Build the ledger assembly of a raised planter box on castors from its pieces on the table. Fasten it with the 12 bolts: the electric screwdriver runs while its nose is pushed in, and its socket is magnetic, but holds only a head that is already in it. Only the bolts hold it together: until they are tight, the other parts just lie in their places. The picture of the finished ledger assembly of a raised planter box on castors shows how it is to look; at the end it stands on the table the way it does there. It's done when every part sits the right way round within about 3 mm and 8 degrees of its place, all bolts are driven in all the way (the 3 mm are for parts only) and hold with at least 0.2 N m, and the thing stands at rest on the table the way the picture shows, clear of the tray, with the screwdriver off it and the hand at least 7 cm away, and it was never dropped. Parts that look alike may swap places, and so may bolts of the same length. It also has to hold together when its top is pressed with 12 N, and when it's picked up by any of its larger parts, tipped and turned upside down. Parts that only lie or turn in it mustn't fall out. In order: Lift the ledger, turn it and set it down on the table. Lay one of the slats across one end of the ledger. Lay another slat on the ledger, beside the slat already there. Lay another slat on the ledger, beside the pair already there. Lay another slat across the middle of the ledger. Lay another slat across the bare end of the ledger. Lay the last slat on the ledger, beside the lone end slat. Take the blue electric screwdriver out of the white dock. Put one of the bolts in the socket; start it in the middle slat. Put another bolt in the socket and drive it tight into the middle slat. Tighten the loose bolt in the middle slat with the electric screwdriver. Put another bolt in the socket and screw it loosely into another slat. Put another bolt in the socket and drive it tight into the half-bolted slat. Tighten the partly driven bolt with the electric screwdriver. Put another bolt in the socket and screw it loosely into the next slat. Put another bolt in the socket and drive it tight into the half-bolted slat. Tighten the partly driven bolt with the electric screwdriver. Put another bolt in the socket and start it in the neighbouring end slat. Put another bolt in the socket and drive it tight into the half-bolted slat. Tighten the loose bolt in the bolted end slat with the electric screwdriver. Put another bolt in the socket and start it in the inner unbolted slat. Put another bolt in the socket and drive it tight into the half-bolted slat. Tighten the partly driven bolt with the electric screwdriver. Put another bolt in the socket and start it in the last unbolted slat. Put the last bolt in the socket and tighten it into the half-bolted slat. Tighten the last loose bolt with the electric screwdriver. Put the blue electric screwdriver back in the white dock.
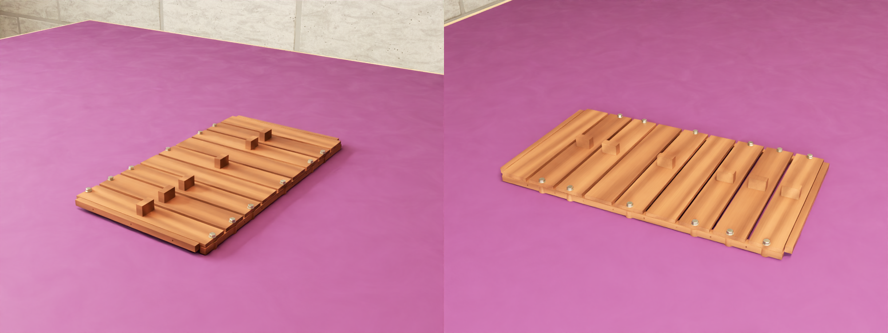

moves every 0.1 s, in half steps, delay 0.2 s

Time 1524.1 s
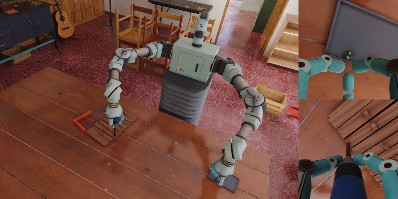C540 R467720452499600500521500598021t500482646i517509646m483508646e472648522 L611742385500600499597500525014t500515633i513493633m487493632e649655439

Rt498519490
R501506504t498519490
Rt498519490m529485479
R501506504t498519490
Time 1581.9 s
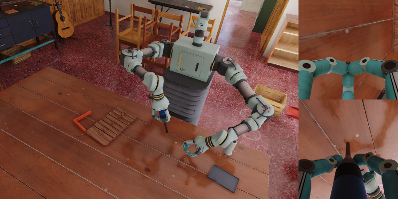C540 R537698447530595494595472515021t500481646i517508646m483508646e484642511 L570737428428566522434425507000t500508632i507496633m494496633e671676448

Rt498519490 L434498555412566559500i495503496
Rt498519489m529486479 L431492552416558556500
Rt498519490 L436488545427546549500
Rt498519490 L446488539441534538500
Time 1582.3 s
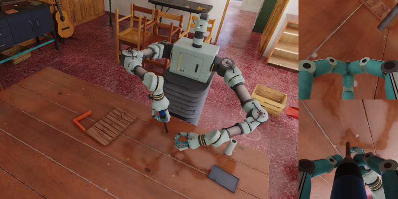C540 R537698447530595494595472515021t500481646i517508646m483508646e484643511 L558737437418551526476429566000t500508633i507496633m494496633e669687450

Rt498519490 L458486527462522527500
Rt498519490 L471486519478512516500
Rt498519490 L484488511
Rt498519490
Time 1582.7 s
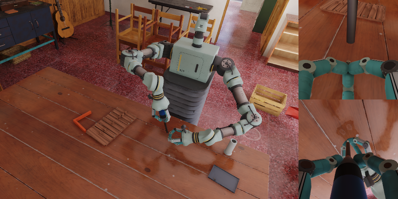C540 R537698447530595494595472515021t500481646i517508646m483508646e484643511 L549735443413541527505452588000t500508633i507496633m494496633e665696452

Rt498519490
Rt498519490
Rt498519490
Rt498519490
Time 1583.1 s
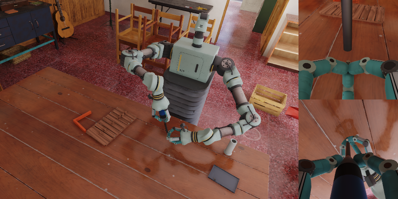C540 R537698447530595494595472515021t500481646i517508646m483508646e484643511 L547734444413540527507455589000t500508633i507496633m494496633e664697452

Rt498519490
Rt498519490
Rt498519490
Rt498519490
Rt498519490
Rt498519490
Rt498519490
Rt498519490
Rt498519490
Rt498519490
Rt498519490
Rt498519490
Rt498519490
Rt498519490
Rt498519490
Rt498519490
Rt498519490
Rt498519490
Rt498519490
Rt498519490
Rt498519490
Rt498519490
Rt498519490
Rt498519490
Rt498519490
Rt498519490
Rt498519490
Rt498519490
Rt498519490
Rt498519490
Rt498519490
Rt498519490
Rt498519490
R501500504t498519490
R501508504t498519490m529486480
R501518504t498519490
R500522502t498519489i473485480 L498498502
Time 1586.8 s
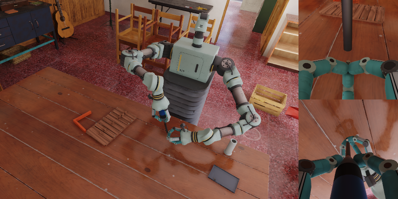C540 R537698447530595493595472515021t500481646i517508646m483508646e484643511 L547734444413540527507454589000t500508633i507496633m494496633e664697452

R500520502t498519489m529486479
R503516504t498519490
R505512503t498519490m529485479 L500496502
R505508503t498519490
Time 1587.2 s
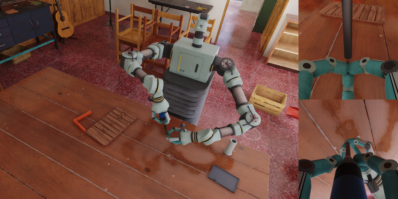C540 R538702446530595494595472515021t500481646i517508646m483508646e484645511 L547734444413540527507454589000t500508633i507496633m494496633e664697452

R503504504494486501500t498519490
R501500504485454505500t498519489
R501500504475418508500t498519489
R500498502467396509500t498519490 L499494504
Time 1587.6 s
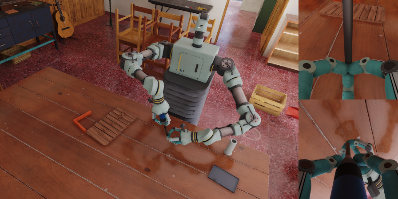C540 R538704446530595493594472519021t500481646i517508646m483508646e484647511 L547734444413540527507454589000t500508633i507496633m494496633e664697452

R500498500475416508500t498519490
R500496502494484501500t498519490
R501496504515554495500t498519490
R499498504529598491500t498519490
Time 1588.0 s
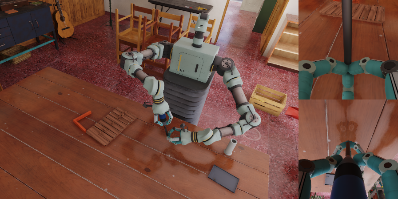C540 R538704446529595493572483567021t500481646i517508646m483508646e484646511 L547734444413540527507454589000t500508633i507495633m494496633e664697452

R499498504533610491500t498519490i472486480
R498498502535612490500t498519490
R500496502533608491500t498519490m528486480
R499496504531598491500t498519490
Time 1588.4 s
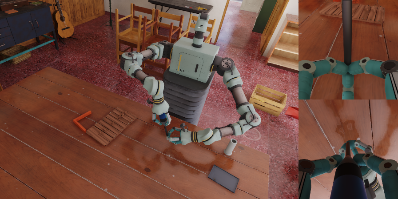C540 R538705446529595493594472518021t500481646i517508646m483508646e484647511 L547734444413540527507454589000t500508633i507495633m494496633e664697452

R499496506519564495500t498519490m529486480
R499496504500498500500t498519490
R498496502481438505500t498519490m528486481
R500496502469400509500t498519490
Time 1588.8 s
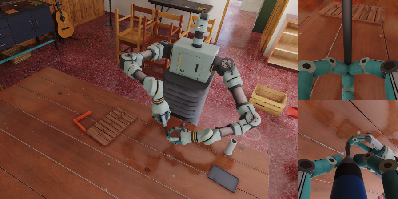C540 R538704447530595493588469465021t500481646i517508646m483508646e484648511 L547734444413540527507454589000t500508633i507495633m494496633e664697452

R500496502471408509500t498519490m529486480
R501496504485450507500t498519490
R501496504496492503500t498519490
R501496504502510500500t498519490m528486480
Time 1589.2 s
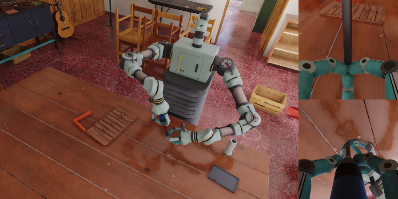C540 R538705446530595493594472516021t500481646i517508646m483508646e484647511 L547734444413540527507454589000t500508633i507495633m494496633e664697452

Rt498519490
Rt498519490
Rt498519490m529485480
Rt498519490
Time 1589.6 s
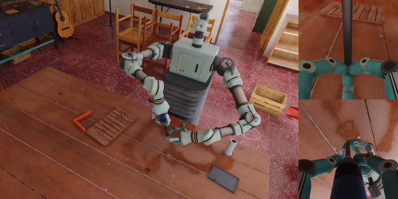C540 R538704446530595493595472515021t500481646i517508646m483508646e484647511 L547734444413540527507454589000t500508633i507495633m494496633e664697452

Rt498519490
Rt498519490m528486480
Rt498519490
Rt498519490m529486480
Rt498519490
Rt498519490
Rt498519490
Rt498519490
Rt498519490
Rt498519490
Rt498519490
Rt498519490
Rt498519490
Rt498519490
Rt498519490
Rt498519490
Rt498519490
Rt498519490
Rt498519490
Rt498519490 L498498502
Rt498519490 Lt500497498i496503497m504503497
Rt498519490 Lt500500499i499501498m501501498
Rt498519490 Lt500502500i501500500m498499500
Rt498519490 Lt500502500i502499500m497499500
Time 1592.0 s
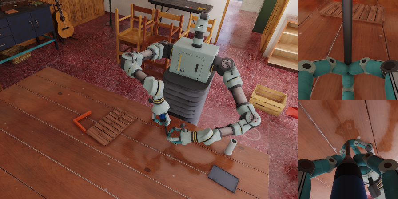C540 R538705446529595493595472515021t500481646i517508646m483508646e484647511 L547734444413540527507454589000t500508633i507495633m494496633e664697452

Rt498519490 Lt500502500m498499500
Rt498519490 L501496504t500502500
Rt498519490 Lt500506500i505498500m496498500
Rt498519490 Lt500506500i506498500
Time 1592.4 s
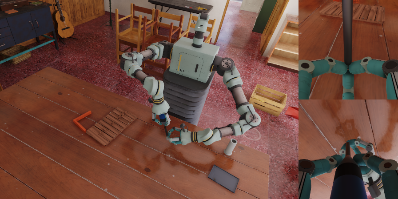C540 R538705446529595493595472515021t500481646i517508646m483508646e484647511 L547734444413540527507454589004t500510632i508494633m491495633e664697452

Rt498519490m529485480 Lt500503500m497498500
Rt498519490m528485480 Li502499500
Rt498519490 Lm499499500
R499494504t498519490 Li499500500
R497486505t498519490 L504496501
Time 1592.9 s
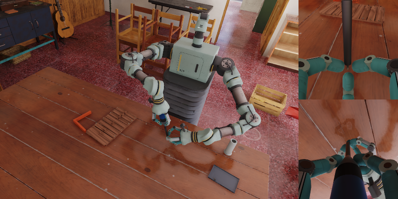C540 R538705446529595493595472515021t500481646i517508646m483507646e484647511 L547734444413540527507454589014t500515633i514492633m488493633e664697452

R493478505t498519490 L510494498
R493474505t498519490 L516490497
R493476505t498519490 L516488497
R497482505t498519490 L512490500
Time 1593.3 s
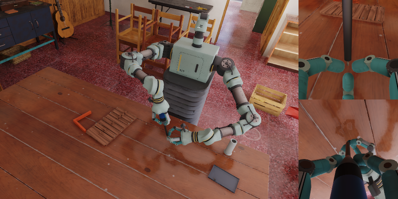C540 R538703447529595493595472515021t500481646i517508646m483507646e484646511 L548734443413540527507454589014t500515633i513492633m487492633e664697452

Rt498519490
Rt498519490
Rt498519490
Rt498519490
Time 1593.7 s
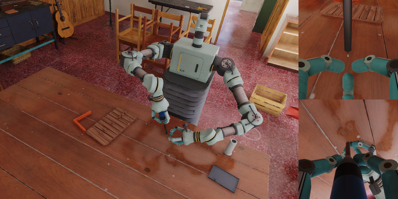C540 R537701447530595493595472515021t500481646i517508646m483507646e484645512 L550733443413540527507454589014t500515633i513492633m487492633e666696452

R499496504t498519490
Rt498519490
Rt498519490
Rt498519490
Rt498519490
Rt498519490
Rt498519490
Rt498519490
Rt498519490
Rt498519490
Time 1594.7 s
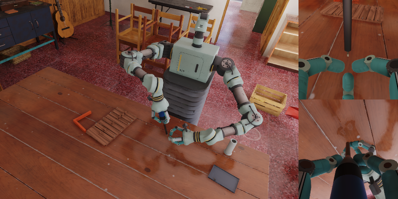C540 R537701447529595493595472515021t500481646i517508646m483507646e484645512 L550733443413540527507454589014t500515633i513492633m487492633e666696453

Rt498519490
Rt498519490
Rt498519490
Rt498519490
Rt498519490
Rt498519490
Rt498519490
Rt498519490
Rt498519490
Rt498519490
Rt498519490
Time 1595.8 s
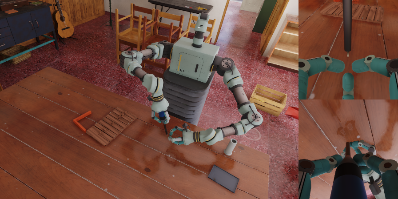C540 R537701447529595493595472515021t500481646i517508646m483507646e484645512 L550733443413540527507454589014t500515633i513492633m487492633e666696453

Rt498519490
Rt498519490
Rt498519490m529486480
Rt498519490
Rt498519490
Rt498519490
Rt498519490
Rt498519490
Rt498519490
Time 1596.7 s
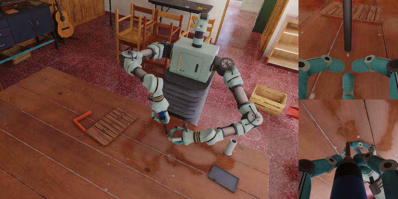C540 R537701447529595493595472515021t500481646i517508646m483508646e484645512 L550733443413540527507454589014t500515633i513492633m487492633e666696453

Rt498519490
Rt498519490
Rt498519490
Rt498519490
Rt498519490
Rt498519490
Rt498519490
Rt498519490
Rt498519490
Rt498519490
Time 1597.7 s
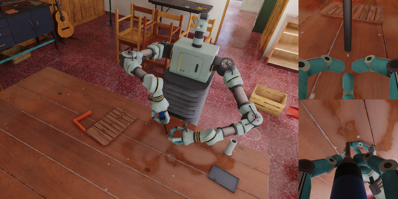C540 R537701447529595493595472515021t500481646i517508646m483508646e484645512 L550733443413540527507454589014t500515633i513492633m487492633e666696453

Rt498519490
Rt498519490
Rt498519490
Rt498519490
Rt498519490
Rt498519490
Rt498519490
Rt498519490
Rt498519490
Rt498519490
Rt498519490
Rt498519490
Rt498519490
Rt498519490
Rt498519490
Rt498519490
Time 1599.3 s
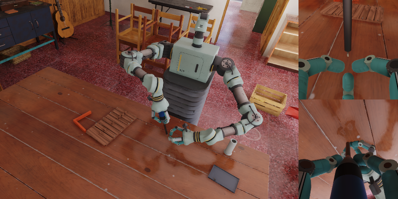C540 R537701447529595493595472515021t500481646i517508646m483508646e484645512 L550733443413540527507454589014t500515633i513492633m487492633e666696453

Rt498519490
Rt498519490
Rt498519490
Rt498519490
Rt498519490i472487481
Rt498519490
Rt498519490i472487480
Rt498519490m528486480
Rt498519490
Rt498519490
Rt498519490
Rt498519490
Rt498519490
Rt498519490
Rt498519490
Rt498519490
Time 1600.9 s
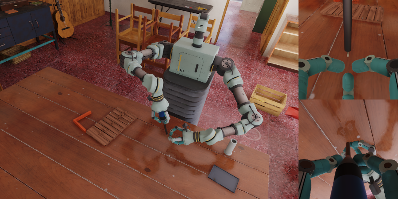C540 R537701447529595493595472515021t500481646i517508646m483508646e484645512 L550733443413540527507454589014t500515633i513492633m487492633e666696453

Rt498519490
Rt498519490
Rt498519490
Rt498519490
Rt498519490
Rt498519490
Rt498519490i472486480
Rt498519490
Rt498519490
Rt498519490m529486480
Rt498519490
Rt498519490
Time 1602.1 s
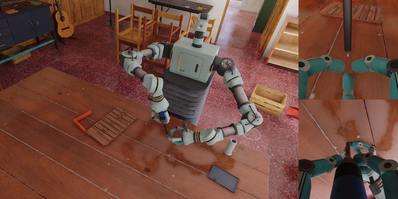C540 R537701447529595493595472515021t500481646i517508646m483508646e484645512 L550733443413540527507454589014t500515633i513492633m487492633e666696453

Rt498519490
Rt498519490
Rt498519490
Rt498519490
Rt498519490
Rt498519490
Rt498519490
Rt498519490
Rt498519490
Rt498519490
Rt498519490
Rt498519490
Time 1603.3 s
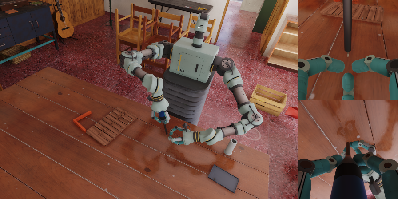C540 R537701447529595493595472515021t500481646i517508646m483508646e484645512 L550733443413540527507454589014t500515633i513492633m487492633e666696453

Rt498519490
Rt498519490
Rt498519490
Rt498519490
Rt498519490
Rt498519490
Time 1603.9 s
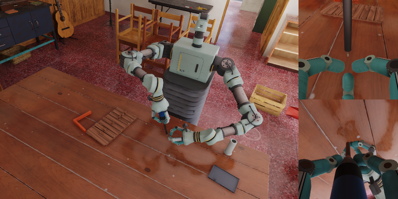C540 R537701447529595493595472515021t500481646i517508646m483508646e484645512 L550733443413540527507454589014t500515633i513492633m487492633e666696453

Rt498519490
Rt498519490
Rt498519490
Rt498519490
Rt498519490
Rt498519490
Rt498519490
Rt498519490
Rt498519490
Rt498519490
Rt498519490
Rt498519490
Rt498519490
Rt498519490
Rt498519490
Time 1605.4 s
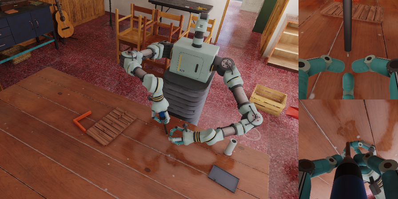C540 R537701447529595493595472515021t500481646i517508646m483508646e484645512 L550733443413540527507454589014t500515633i513492633m487492633e666696453

Rt498519490
Rt498519490
Rt498519490
Rt498519490
Rt498519490
Rt498519490
Rt498519490
Rt498519490
Rt498519490
Rt498519490
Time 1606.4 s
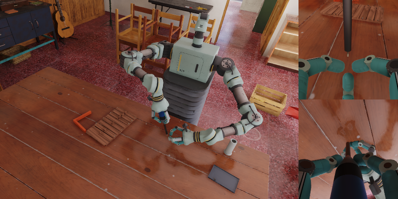C540 R537701447529595493595472515021t500481646i517508646m483508646e484645512 L550733443413540527507454589014t500515633i513492633m487492633e666696453

Rt498519490
Rt498519490
R496496503500498500500t498519490 L502496500502500498500
R486496502498494502500t498519490 L509498494505496493500
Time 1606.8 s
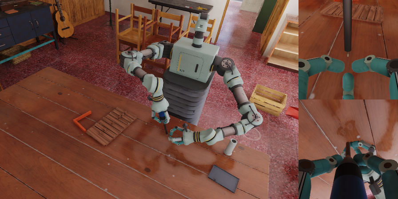C540 R537701447529595493595472515021t500481646i517508646m483508646e484645512 L550733443413540527507454589014t500515633i513492633m487492633e666696453

R472498503497488505500t498519490 L520498485512492484500
R450500504495478509500t498519490 L534500472520486472500
R428504504494468511500t498519490 L548498458528478461500
R407506503492458513500t498519490 L562502443536468449500
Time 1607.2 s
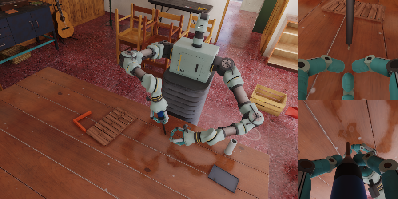C540 R534701447528596493594473519021t500481646i517508646m483508646e483644512 L552733441414544527502450587014t500515633i513492633m487492633e667694452

R393508501490452516500t498519490 L572502433539460443500
R387508502491448518500t498519490 L575502429541456441500e498420474
R385508503493446517500t498519490 L577500428539452441500
R387508502495446517500t498519490 L577500428535448442500
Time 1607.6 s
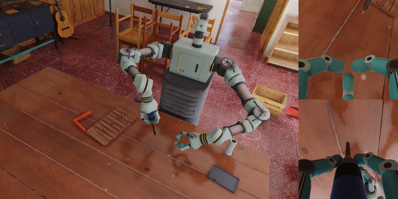C540 R519703446522597495589482543021t500481646i517508646m483508646e480643515 L563735431425562523470437572014t500515633i513492633m487492633e669684448

R387508502495446517500t498519490 L577502428531444442500
R387508500495446517500t498519490 L577504428527440443500
R385508501497446517500t498519490 L576504431525438443500
R385508501499446516500t498519490 L576504431519434444500
